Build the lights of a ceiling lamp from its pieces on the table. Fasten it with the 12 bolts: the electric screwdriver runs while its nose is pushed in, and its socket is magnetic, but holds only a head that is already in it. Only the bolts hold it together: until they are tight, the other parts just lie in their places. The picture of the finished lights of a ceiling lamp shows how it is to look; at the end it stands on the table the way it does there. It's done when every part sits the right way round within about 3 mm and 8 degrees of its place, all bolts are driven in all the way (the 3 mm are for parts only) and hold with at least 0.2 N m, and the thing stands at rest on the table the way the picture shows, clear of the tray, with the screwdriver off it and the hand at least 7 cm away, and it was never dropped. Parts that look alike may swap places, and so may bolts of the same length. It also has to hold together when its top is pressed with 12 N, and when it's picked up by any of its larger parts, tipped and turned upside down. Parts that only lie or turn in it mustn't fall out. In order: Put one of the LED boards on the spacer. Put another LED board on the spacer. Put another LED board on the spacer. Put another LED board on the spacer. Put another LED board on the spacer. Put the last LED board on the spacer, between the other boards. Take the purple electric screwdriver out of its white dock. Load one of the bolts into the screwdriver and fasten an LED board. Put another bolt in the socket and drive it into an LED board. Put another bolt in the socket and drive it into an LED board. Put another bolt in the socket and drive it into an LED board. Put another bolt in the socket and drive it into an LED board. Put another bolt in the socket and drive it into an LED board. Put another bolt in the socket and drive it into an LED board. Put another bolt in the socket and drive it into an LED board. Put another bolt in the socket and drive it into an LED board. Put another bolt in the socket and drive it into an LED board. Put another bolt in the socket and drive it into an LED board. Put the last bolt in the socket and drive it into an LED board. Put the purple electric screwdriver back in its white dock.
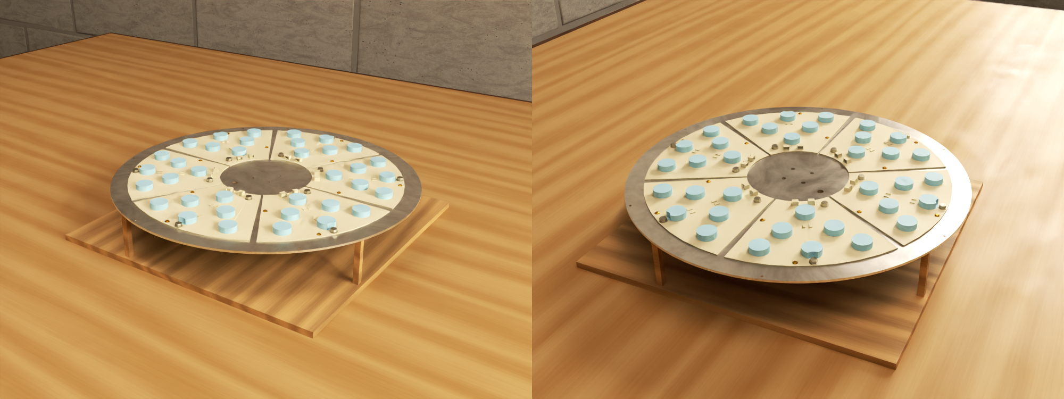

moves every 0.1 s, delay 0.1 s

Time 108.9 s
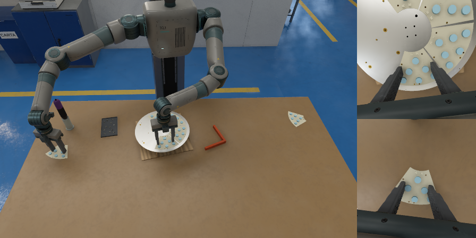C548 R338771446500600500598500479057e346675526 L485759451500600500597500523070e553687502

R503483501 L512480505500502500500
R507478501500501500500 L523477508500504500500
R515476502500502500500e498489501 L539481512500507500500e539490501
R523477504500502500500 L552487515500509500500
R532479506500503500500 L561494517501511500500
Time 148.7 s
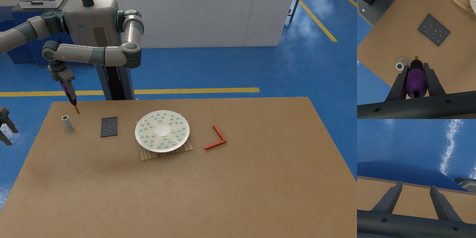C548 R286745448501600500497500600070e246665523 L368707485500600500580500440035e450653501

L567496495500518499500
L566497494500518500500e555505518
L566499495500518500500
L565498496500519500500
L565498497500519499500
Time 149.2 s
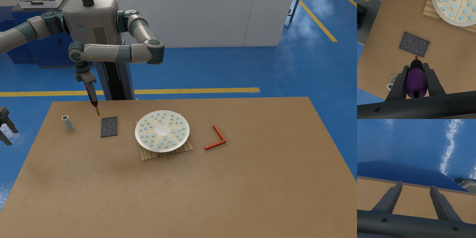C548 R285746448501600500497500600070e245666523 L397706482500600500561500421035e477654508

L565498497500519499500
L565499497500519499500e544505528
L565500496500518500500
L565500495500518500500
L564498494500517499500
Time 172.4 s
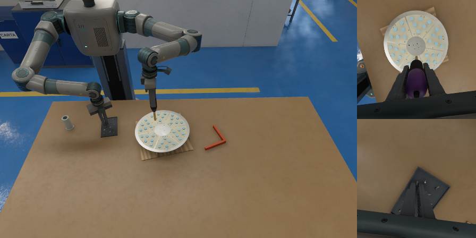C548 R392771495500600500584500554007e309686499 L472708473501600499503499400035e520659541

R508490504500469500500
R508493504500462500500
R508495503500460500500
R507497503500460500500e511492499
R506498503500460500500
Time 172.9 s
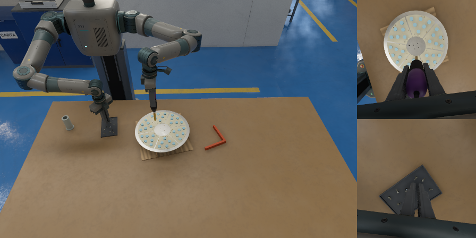C548 R396767496500600500552500586007e312683498 L472708473501600499503499400035e520659541

R506499503500460500500
R506499503500460500500
R507499503499460499500
R508499503499459499500
R509499504500459499500e512494499
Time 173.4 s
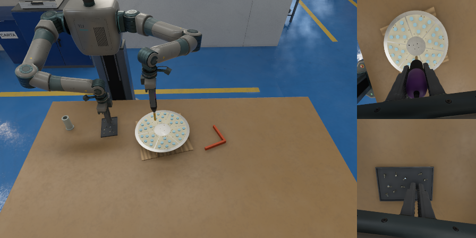C548 R399767497500600500493500600007e316680497 L472708473501600499503499400035e520658541

R509500504500463500500
R509501504500474500500
R508503503500486500500
R505502502
hold
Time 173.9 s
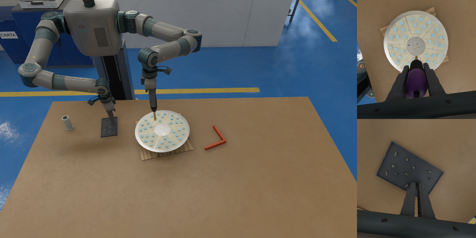C548 R403768498500600500447500585007e321679497 L472708473501600499503499400035e520659541

hold
hold
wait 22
R499502502
R499504502500499500500
R499505502
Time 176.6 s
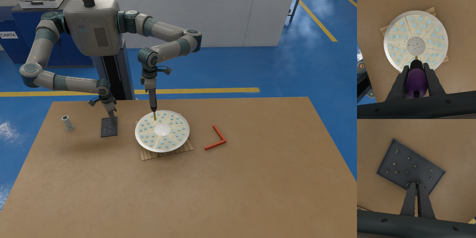C548 R404769498500600500446500584007e322679497 L472708473501600499503499400035e520659541

R499504502
R499503502
hold
R499501501
hold
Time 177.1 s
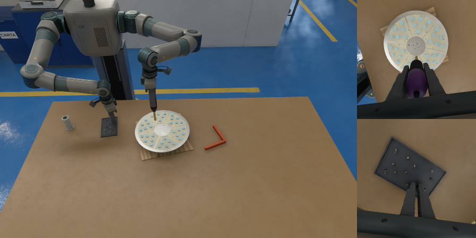C548 R404771498500600500446500584007e322681498 L472708473501600499503499400035e520659541

hold
R499500500
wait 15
R499499501
hold
hold
R499500502
hold
hold
hold
hold
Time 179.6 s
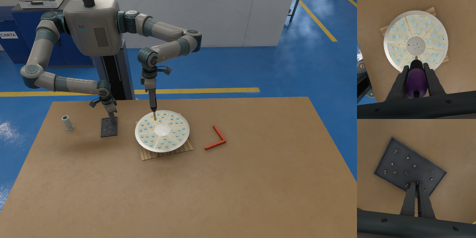C548 R404771498500600500446500584007e322681498 L472708473501600499503499400035e520659541

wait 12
R499500501500500500497
hold
hold
hold
R499500501500500500497
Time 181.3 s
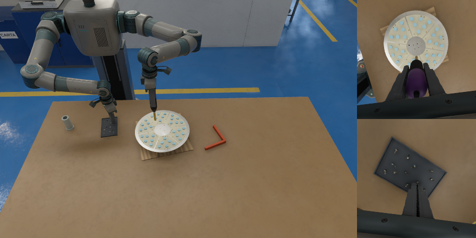C548 R404771498500600500446500584002e322681498 L472708473501600499503499400035e520659541

hold
hold
R499500501500500500505
R499499501
R499498501
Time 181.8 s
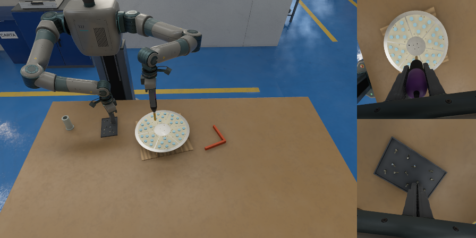C548 R404771498500600500446500584002e322681498 L472708473501600499503499400035e520659541

R499496501
R499493501
R499490502
R499489502
R499490502
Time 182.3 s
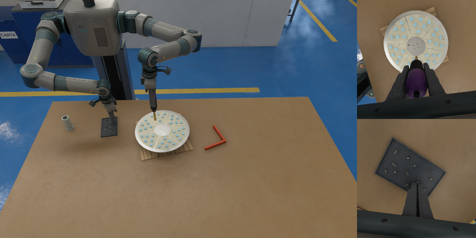C548 R404769498500600500446500584002e322680497 L472708473501600499503499400035e520659541

hold
hold
hold
hold
hold
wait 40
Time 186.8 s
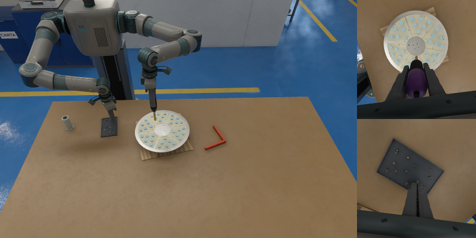C548 R404767498500600500446500584002e322679497 L472708473501600499503499400035e520659541

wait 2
R500496500499498499500 L497496502
R501490500497495497500 L492494503
R502484499493488495500 L484491503501501501500
R505480498488479492500 L476489502503501502500
R509480497483471490500 L470486499506501504500
R510483496480468489500 L467485494510500507500e477487475
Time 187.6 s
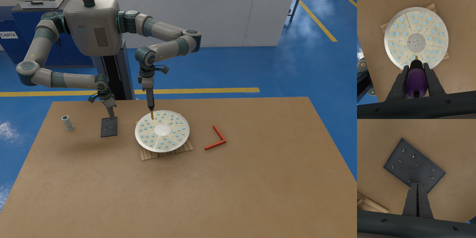C548 R405763498506600493435509576002e319675497 L468706474499600501502501400035e518658538

R511486496478467490500 L466485490514500511500e471484471
R511489496476467492500e489491499 L467486487517500514500e467483469
R511491495474468494500 L469489485519501516500e462489466
R511491495472469496500 L470491483521501516500e456491463
R511493495471470497500 L470494483521500517500e449494461
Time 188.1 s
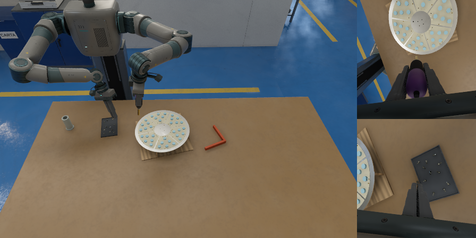C548 R410757495528590467411537528002e313670496 L453701469483596524499524403035e506652526

R511493494470471498500 L468496484521500516500
R510494494470474500500 L468498487519500515500e442508463
R509491493472479501500 L470497491515501512500e447501470
R508492494475482501500 L474500496512501509500e451492477
R509493494475484502500 L477501497508500506500e454489481
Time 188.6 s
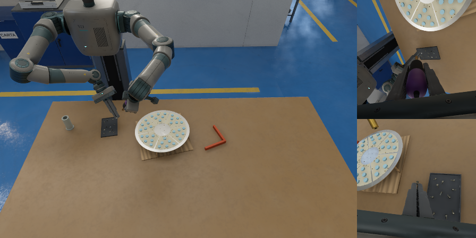C548 R415754491547571447412537472002e313671496 L440700462462577552489552415035e483652511

R512492491471483503500 L479503497506499505500e458493484
R515490488468483504500 L481505497504500504500e465500487
R518488487470486505500 L487510500502500502500
R517489488476490504500e514508501 L492512502
R511492493485494502500
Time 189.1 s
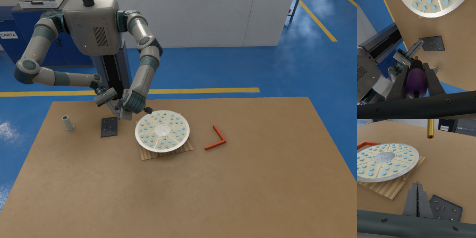C548 R420751487559548435422512439002e319672497 L431703461457568559485559421035e470649506

hold
R500496500
hold
L499498502501500500500
hold
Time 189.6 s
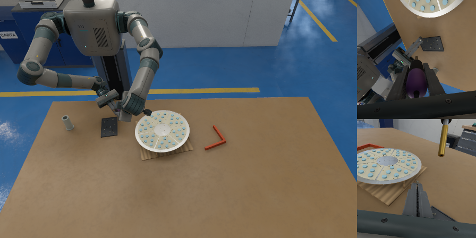C548 R423749485561540432425502434002e321675497 L431705461457568559485559421035e470650506

L499499502
hold
hold
hold
hold
hold
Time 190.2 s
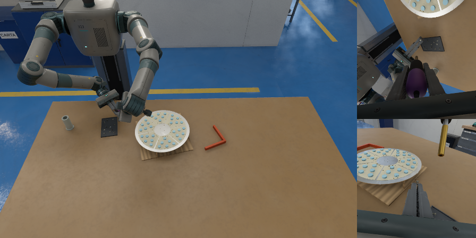C548 R423749485561541432425502434002e321675497 L431705461457567560485560421035e469651506

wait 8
R499498501503500503500 L500498502e489500496
R498498501508500508500 L504497500e482495495
R498497502513500513500 L511500499497502501500
R497497504516500515500 L518506501493505503500
R498497504517500515500 L520512507487509505500
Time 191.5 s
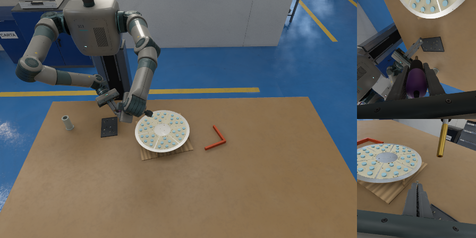C548 R423749484558550435425502434002e323667496 L432705460457568560484560421035e467649505

R498497504515500514500 L516513514482513506500e544487520
R498497503513500512500 L509509519477517507500e554487527
R498497504509500508500 L500510522477518507500e553496528
L494511522478517507500
L492512517485512505500
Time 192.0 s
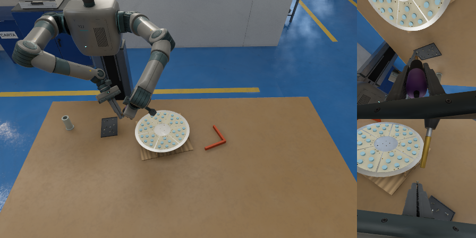C548 R423748486546573449424501435002e329648498 L439712465462579548463535414035e486643514

L493511512
L495507507
R499499500500500500500
hold
hold
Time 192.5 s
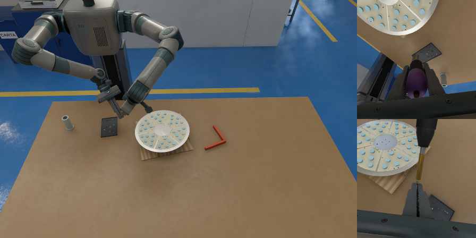C548 R422748486545574450424502435002e329647498 L437717470463583542452521415035e495644519

hold
hold
L499498501500501500500
hold
hold
L499497501
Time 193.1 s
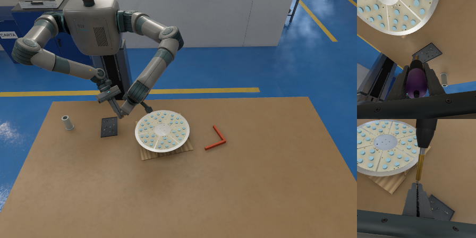C548 R422748486545574450424502435002e329646498 L437717470463583542452521415035e495644519

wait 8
R499498502500500501500
R498495502499501502500
R499493502499502502500
R500493501
hold
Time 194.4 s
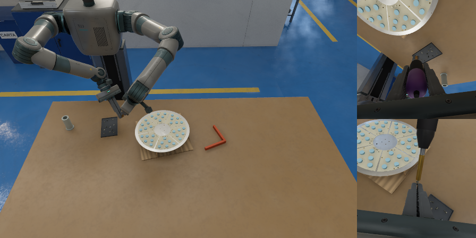C548 R422747486543575449424500435002e330645499 L437716470463583542452521415035e495644519

hold
hold
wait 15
R499498501
R500497500
hold
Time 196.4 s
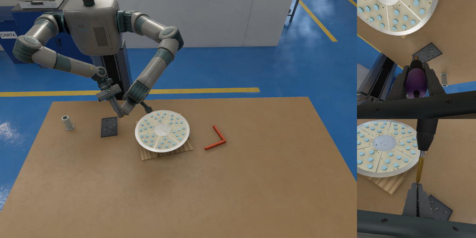C548 R423746486542575449423500436002e331644499 L437716470463583542452521415035e495644519

hold
R500498500
R500497500
hold
hold
R500498501
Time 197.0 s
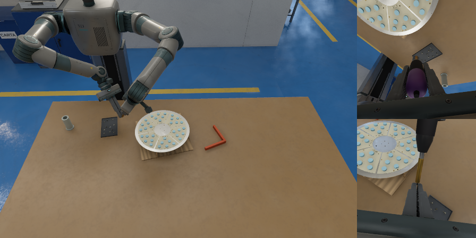C548 R423746485542575449423500436002e331643499 L437716470463583542452521415035e495644519

hold
hold
hold
L498498502500499501500
hold
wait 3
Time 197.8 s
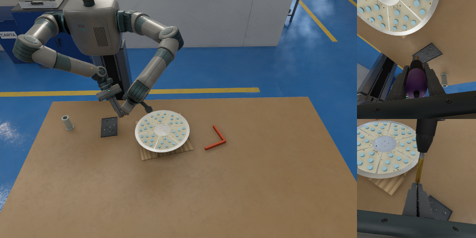C548 R423746485542575449423500436002e331643499 L437716470463583542452522415035e495644519

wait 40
R500499500500500500515
R500499500500500500510
hold
hold
R497499503 L499497500
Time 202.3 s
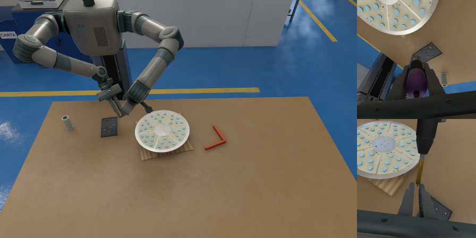C548 R423746485542575449423500436012e332643499 L437716470462583542452521415035e495644519

R493498507501502499500 L500495499
R488497511504506497500 L502493498
R484499512511515493500 L505491498499500499500
R482503511517524490496 L508491498498500498500
R482506509521529488500 L512492498497500497500
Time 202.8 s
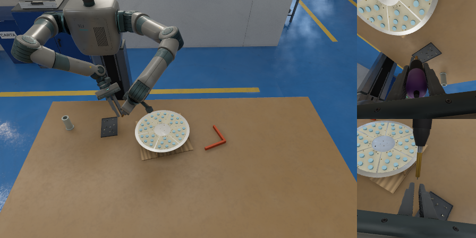C548 R420745488541576450419505442012e328644499 L437715469463583542452521415035e495644519

R483507507522531487500 L516493498496500495500
R485507505521532488500 L520494500493500493500
R487507505521533489500 L521495502491500492500
R488507505520534490500 L523496505489500490500
R488506505519534490500 L523497506488500489500
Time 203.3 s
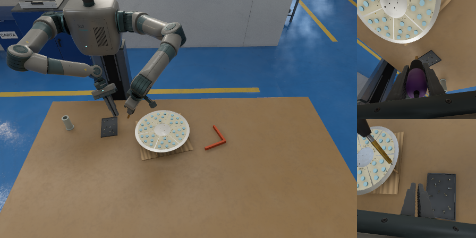C548 R413749490534584458406534491006e318655497 L445713468470589534454518413035e499640523

R487506503518535491500 L521499507487500489500e515484519
R487505502518535491500 L520500506487500488500
R487506502518536492500 L520501506488500488500
R488506503517536493500 L521503507488500489500
R488506503516536494500e494518501 L521504507489500490500
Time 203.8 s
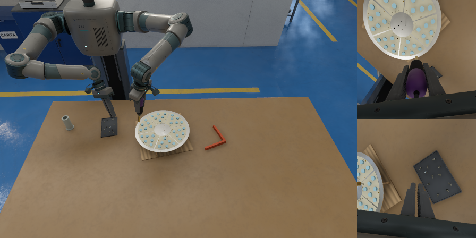C548 R408752492527591467424541550006e311665496 L455714470486598515456508411035e507633533

R488506503515536495500 L522505507490500491500
R487506503515537496500 L519507505493500493500
R487508503514537496500 L515510504495500495500
R487507503514538497500 L510511502497501497500e506513503
R488507502513538498500e498516501 L507511501
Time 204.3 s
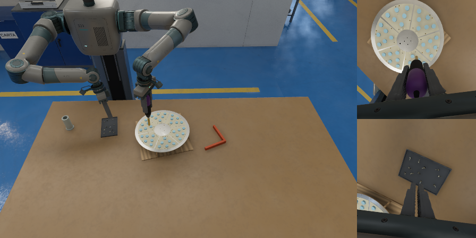C548 R403755493518596477468528590006e309674497 L464718472498600501457500410035e513631539

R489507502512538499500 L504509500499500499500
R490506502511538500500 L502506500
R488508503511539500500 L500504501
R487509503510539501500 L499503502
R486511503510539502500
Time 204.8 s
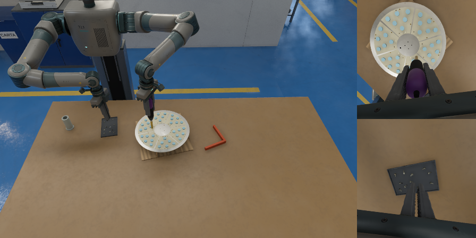C548 R399758494510599487526510596006e308680498 L467723472500600499456500410035e515636540

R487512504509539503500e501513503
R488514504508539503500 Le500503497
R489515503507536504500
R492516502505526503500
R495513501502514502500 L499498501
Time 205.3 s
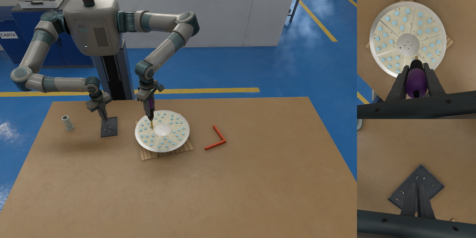C548 R394765495501600498575500566006e308687499 L467723472500600499456500410035e515636540

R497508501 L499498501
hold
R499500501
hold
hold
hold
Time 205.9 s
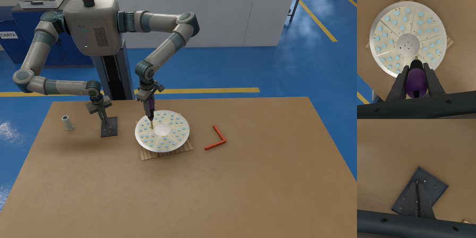C548 R393768495499600500583501556006e308690500 L467724472500600499456500410035e515637540

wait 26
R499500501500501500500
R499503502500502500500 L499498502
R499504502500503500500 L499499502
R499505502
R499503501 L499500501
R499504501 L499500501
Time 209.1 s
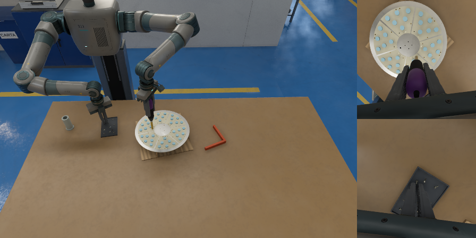C548 R393769495499600500584501554006e308691500 L467724472500600499456500410035e515637540

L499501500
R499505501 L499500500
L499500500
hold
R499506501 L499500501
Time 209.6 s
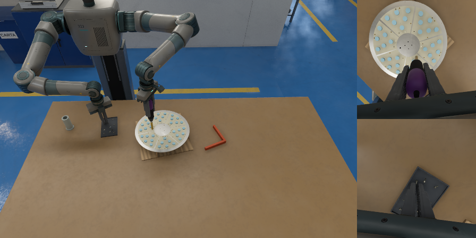C548 R393770495500600500584500554006e308691500 L467725472500600500456500410035e515637539

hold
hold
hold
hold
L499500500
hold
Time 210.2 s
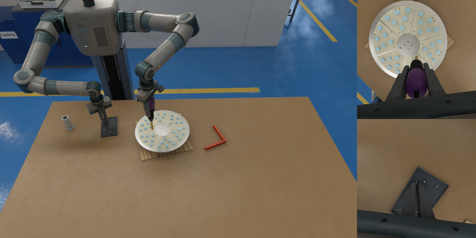C548 R393770495500600500584500554006e308691500 L467725472500600499456499410035e515637539

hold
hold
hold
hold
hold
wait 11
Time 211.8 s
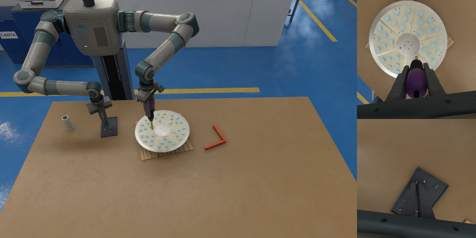C548 R393770495500600500584500554006e308691500 L467725472500600500456500410035e515637539

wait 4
R498505501
R498501503500499500500 L499498501
R498497504501495501500 L499496501
R499496506503484501500
R500495506505471501500
R500496507506463500500 L499497501
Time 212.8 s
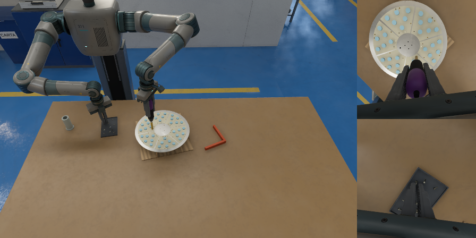C548 R393769496499600501581500559006e308691500 L467725472500600500456500410035e515637540

R499496506507460499500 L499498501
R499497505507460498500e506494498 L499499500
R499497505508460498500 L499500500
R499497505508460497500 L499500501
R499497505508460496500 L498501501
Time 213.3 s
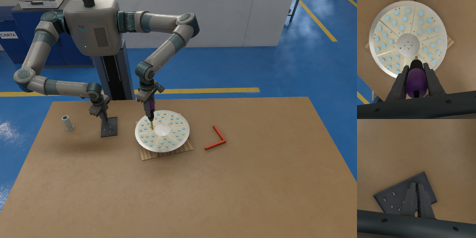C548 R393768498497599511534491594006e311688499 L467725472500600500456500410035e515638540

R499498504508460495500
R499498504509460494500
R499499503509460493500
R499498504509460492500e507501501
R500498504509461491500
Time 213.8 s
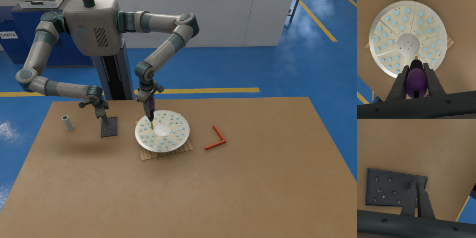C548 R392767499495598522473478594006e313689499 L467725472501600500456500410035e515638539

R500498505509461491500
R500499505509461490500
R500498504509461489500
R500498504510462488500
R499498504510462488500
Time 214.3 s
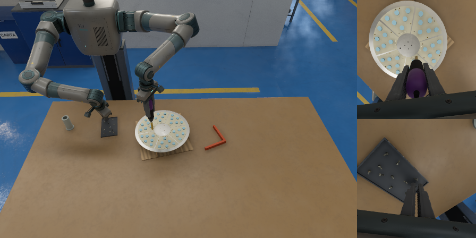C548 R393767501493595531422475557006e316690500 L467725472501600500456500410035e515637539

R499498506510463487500
R500498506511463486500e508505501
R500498506511463485500
R500498506510465485500
R499500507507475489500
